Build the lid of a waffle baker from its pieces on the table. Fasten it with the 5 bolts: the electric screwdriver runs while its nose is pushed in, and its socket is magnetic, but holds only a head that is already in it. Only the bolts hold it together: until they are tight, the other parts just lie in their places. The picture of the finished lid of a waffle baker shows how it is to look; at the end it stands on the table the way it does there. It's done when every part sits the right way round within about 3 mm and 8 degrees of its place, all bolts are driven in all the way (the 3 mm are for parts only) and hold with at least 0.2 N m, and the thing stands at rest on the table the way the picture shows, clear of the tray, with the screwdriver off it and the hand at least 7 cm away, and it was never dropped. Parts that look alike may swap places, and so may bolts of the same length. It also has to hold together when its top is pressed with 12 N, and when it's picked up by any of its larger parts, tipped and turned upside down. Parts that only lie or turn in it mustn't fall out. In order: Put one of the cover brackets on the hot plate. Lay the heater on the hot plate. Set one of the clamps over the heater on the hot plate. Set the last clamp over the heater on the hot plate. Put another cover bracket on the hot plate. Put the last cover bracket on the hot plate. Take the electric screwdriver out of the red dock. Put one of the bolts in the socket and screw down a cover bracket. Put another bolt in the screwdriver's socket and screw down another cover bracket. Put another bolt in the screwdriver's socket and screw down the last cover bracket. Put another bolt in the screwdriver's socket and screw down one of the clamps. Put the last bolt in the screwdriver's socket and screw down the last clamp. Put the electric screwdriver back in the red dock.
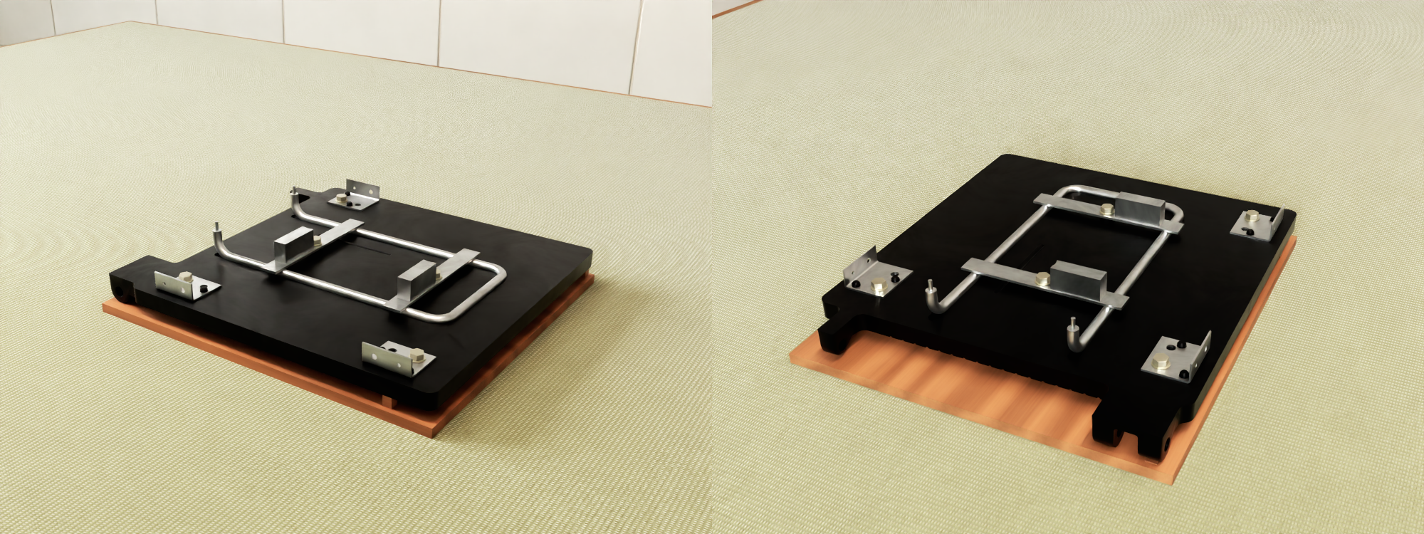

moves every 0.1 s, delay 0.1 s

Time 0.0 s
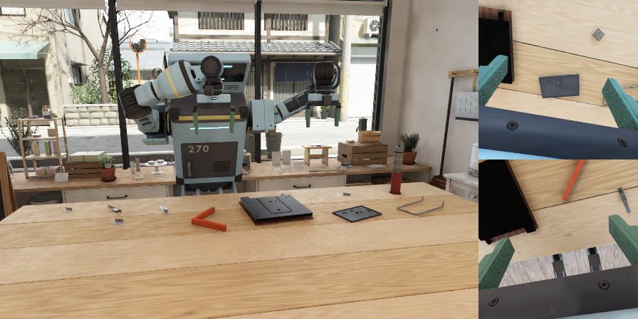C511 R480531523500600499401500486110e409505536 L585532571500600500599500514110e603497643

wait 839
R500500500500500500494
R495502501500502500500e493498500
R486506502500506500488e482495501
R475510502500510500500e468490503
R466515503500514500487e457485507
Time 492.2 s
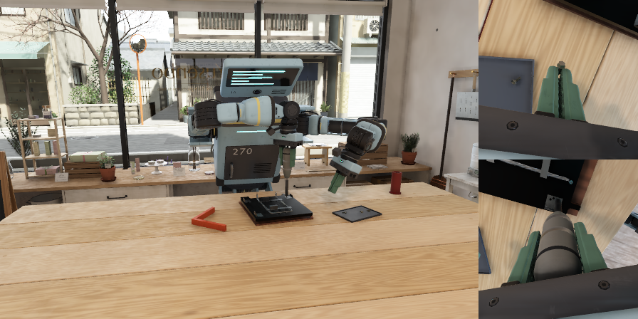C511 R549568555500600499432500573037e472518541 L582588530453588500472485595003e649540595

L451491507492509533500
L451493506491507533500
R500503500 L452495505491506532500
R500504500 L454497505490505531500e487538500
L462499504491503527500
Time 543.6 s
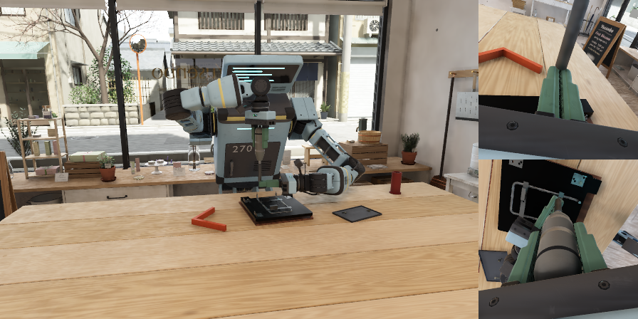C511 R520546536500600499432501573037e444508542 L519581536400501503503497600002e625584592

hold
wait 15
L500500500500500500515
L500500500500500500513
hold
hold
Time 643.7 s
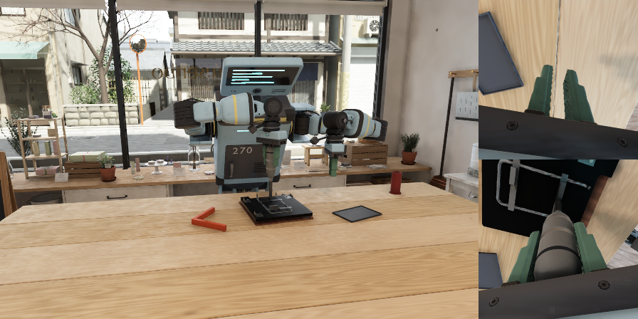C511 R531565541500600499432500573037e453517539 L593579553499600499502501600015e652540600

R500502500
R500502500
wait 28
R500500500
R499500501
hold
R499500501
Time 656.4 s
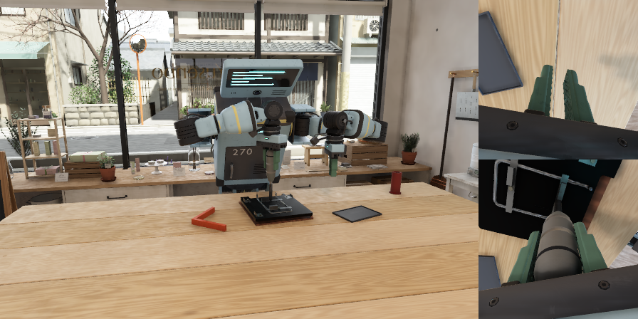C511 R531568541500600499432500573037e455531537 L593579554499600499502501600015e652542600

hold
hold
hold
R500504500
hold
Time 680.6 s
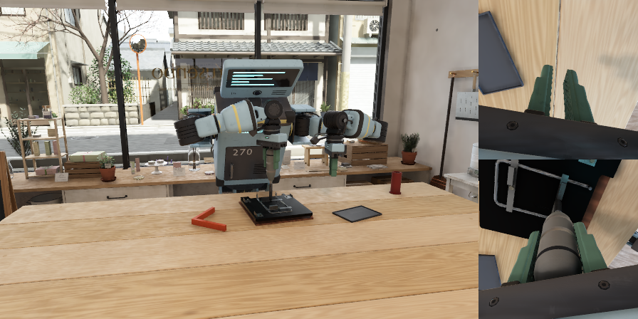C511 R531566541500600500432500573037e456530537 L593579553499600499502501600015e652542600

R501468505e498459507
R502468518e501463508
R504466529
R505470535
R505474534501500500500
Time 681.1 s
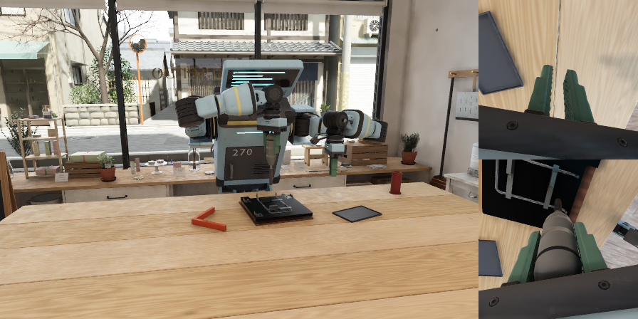C511 R533550550500600499432500573037e458511541 L593579554499600499502501600015e652542600

R504480527e507484506
R502487518
R501494509
hold
hold
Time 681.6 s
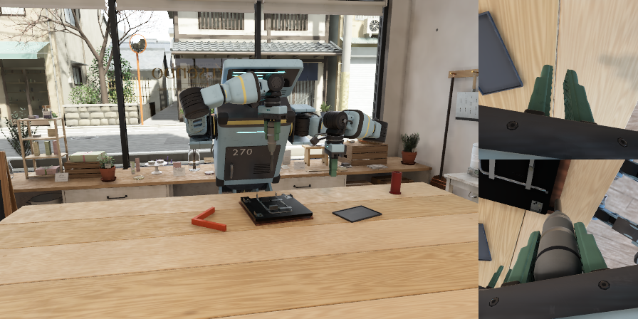C511 R534543561500600500432500573037e460506543 L593579554499600499502501600015e652542600

hold
hold
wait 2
B500502500
B500505500
B500507500
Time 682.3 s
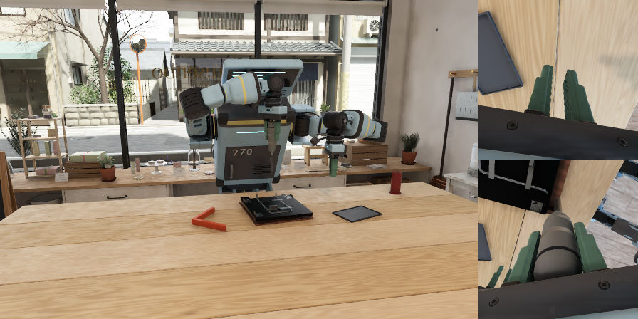C511 R534543561500600500432500573037e461507543 L593579554499600499502501600015e653542600

B500509500
B500512500
B500515500
B500517500
R501498500 B500519500
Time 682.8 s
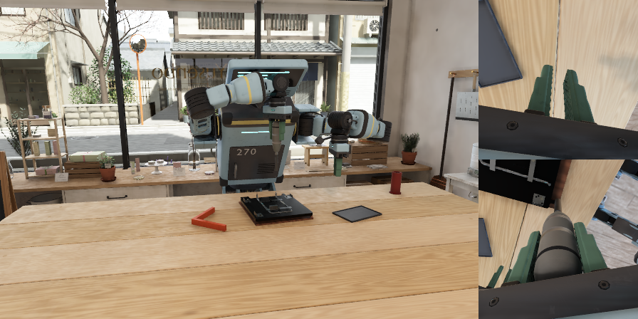C511 R541543562500600500432500573037e468507544 L599579555499600499502501600015e660542601

B500521500
B500523500
B500525500
B500526500
B500528500
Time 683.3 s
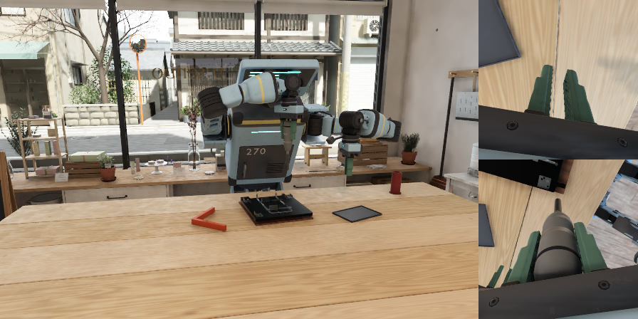C511 R553543563500600500432500573037e481506546 L612579556499600499502501600015e673542603

B500530500
B500533500
B500534500
B500535500
B500536501
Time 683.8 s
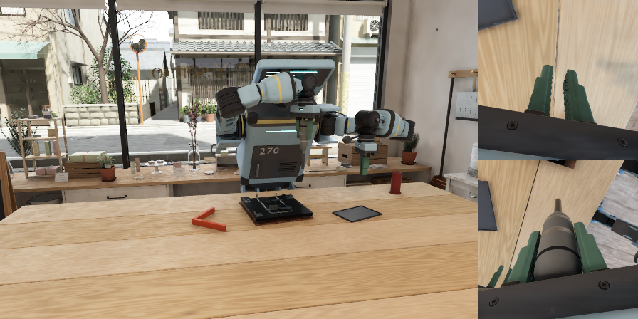C511 R571543566500600500432500573037e499506549 L629579559499600499502501600015e691542605

B500536501
B501537500
B501538500
B500539500
B500540500
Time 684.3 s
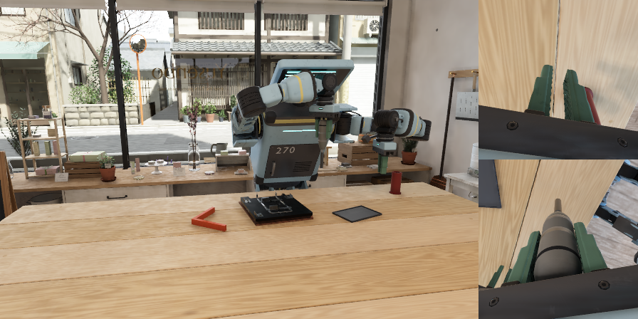C511 R589543568500600500432500573037e515506551 L647579561499600499502501600015e707542608

R500499501 B500540500
B500540500
B500540500
B500540500
B500540500
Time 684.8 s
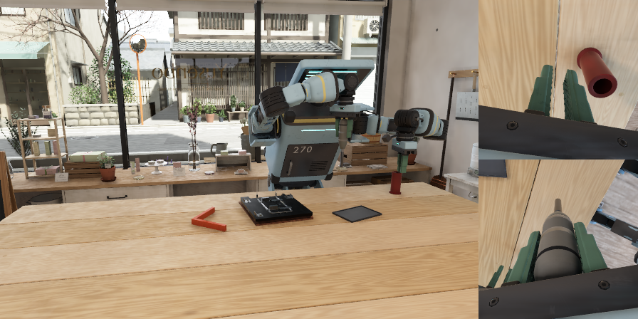C511 R610543571500600500432500573037e536507554 L669579564499600499502501600015e728542611

B500539500
B500538500
B500538500
B500537500
B500535500
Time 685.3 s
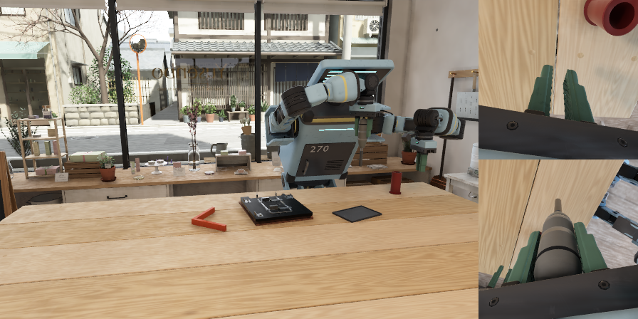C511 R631543575500600500432500573037e558507557 L690579568499600499502501600015e750542614

B500534500
B500533500
B500531500
B500530501
B500528501
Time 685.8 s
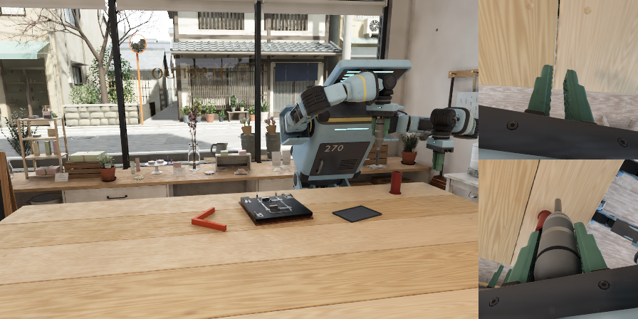C511 R652543578500600500432500573037e579507560 L710579571499600499502501600015e771542617

B501526500
B501525500
B500523500
B500520500
B500518500
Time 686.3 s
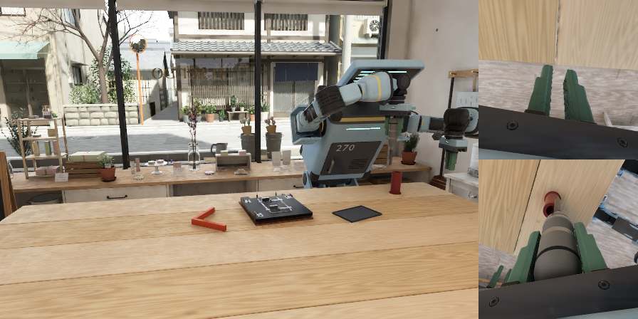C511 R665543579500600500432500573037e592507562 L724579572499600499502501600015e784542619

B500516500
B500513500
B500511500
B500509500
B500506500
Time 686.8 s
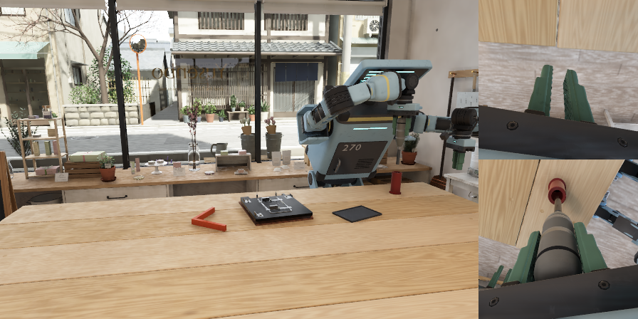C511 R673543580500600500432500573037e599507563 L731579574499600499502501600015e791542620

B500504500
hold
hold
hold
hold
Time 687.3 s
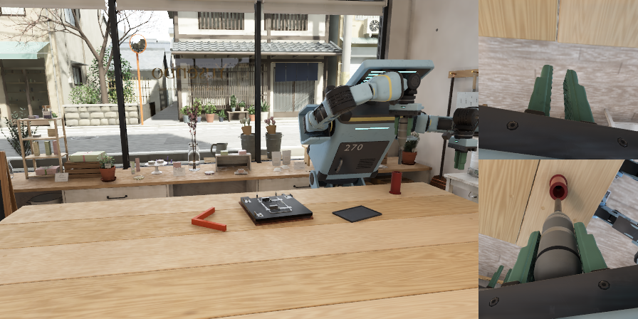C511 R674543581500600500432500573037e600507563 L732579574499600499502501600015e792542620

hold
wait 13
R497504499
R493511498
R493517498
R496519500
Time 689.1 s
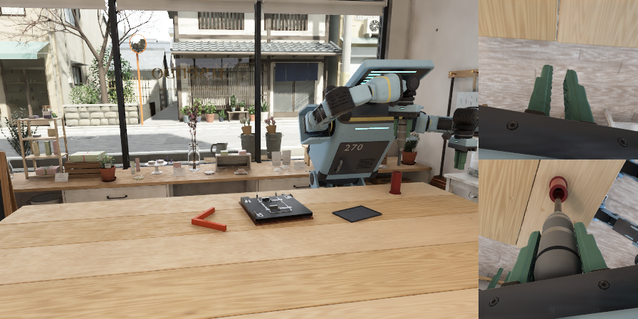C511 R673545580500600500432500573037e598508562 L732579574499600499502501600015e792542620

R499519500
R500520500
R499523499
R500525499
R500527500
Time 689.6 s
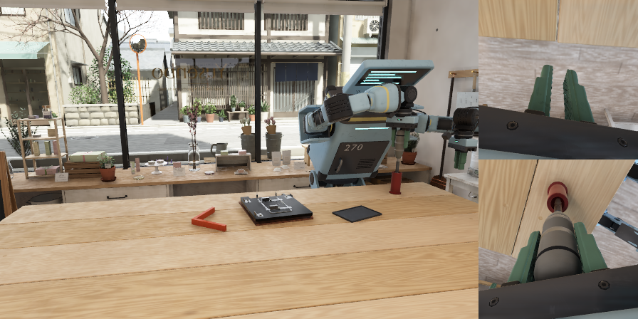C511 R672557580500600500432500573037e597515560 L732579574499600499502501600015e792542620

R500528501
R499523501
R499516500
R500510500e499503499
R500508500
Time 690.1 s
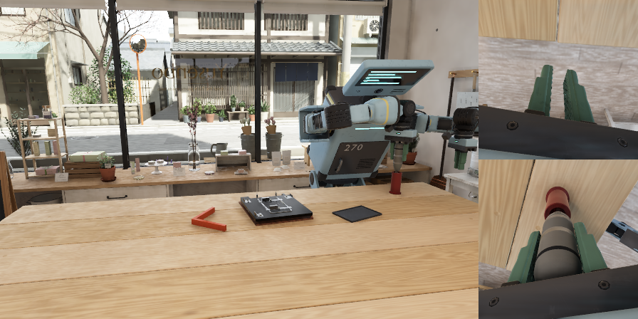C511 R671570580500600500432500573037e597522558 L732579574499600499502501600015e792542620

R500504500
hold
hold
hold
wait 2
R500500500500500500521
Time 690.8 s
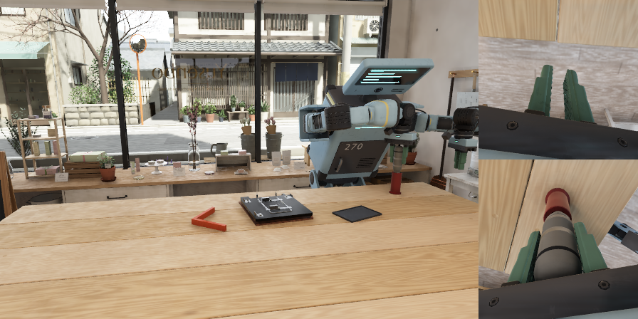C511 R671573580500600500432500573037e596523558 L732579574499600499502501600015e792541620

hold
hold
hold
R500497500
R500490500
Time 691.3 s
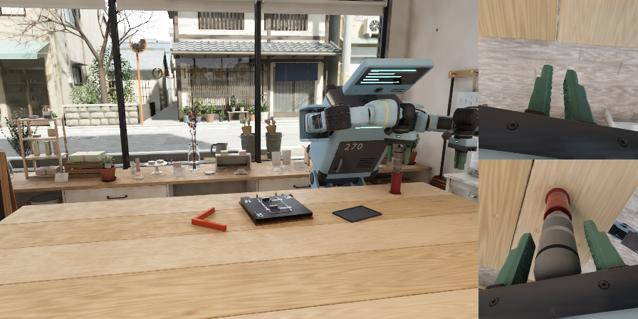C511 R671572580500600500432500573058e596523558 L732579574499600499502501600015e792541620

R500481501
R500470501
R500461500
R500459500
R499463500
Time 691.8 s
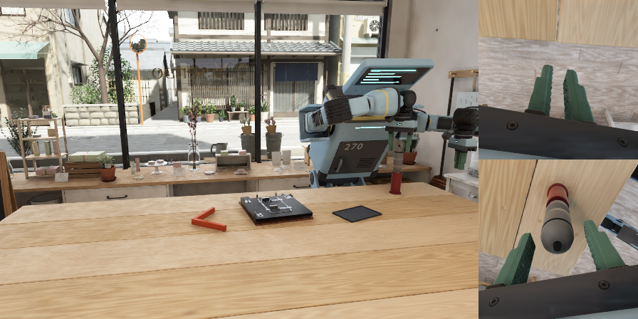C511 R671558580500600500432500573058e597516559 L732579574499600499502501600015e792541620

R499471500
R499482500
R500492500
hold
hold
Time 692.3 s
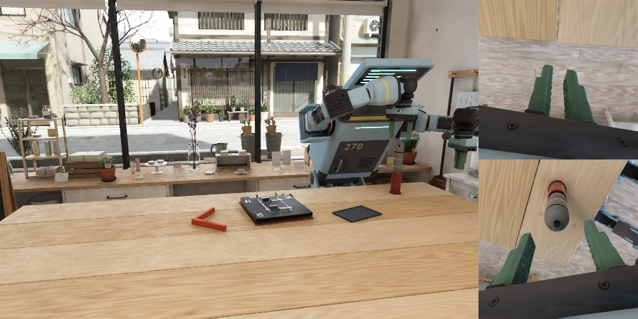C511 R671547580500600500432500573058e597510561 L732579574499600499502501600015e792541620

hold
hold
hold
hold
hold
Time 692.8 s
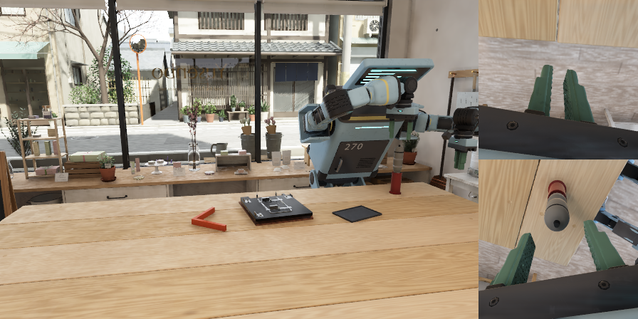C511 R671547580500600500432500573058e597510561 L732579574499600499502501600015e792541620

hold
hold
hold
hold
hold
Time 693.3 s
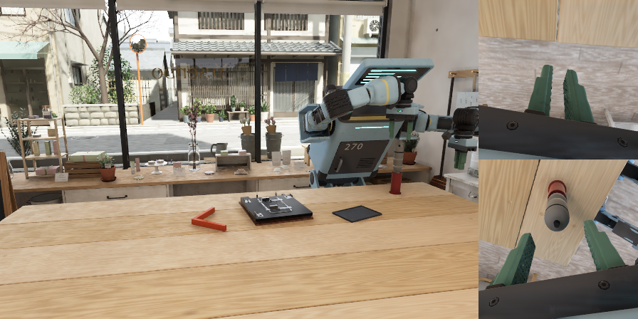C511 R671547580500600500432500573058e597510561 L732579574499600499502501600015e792541620

done
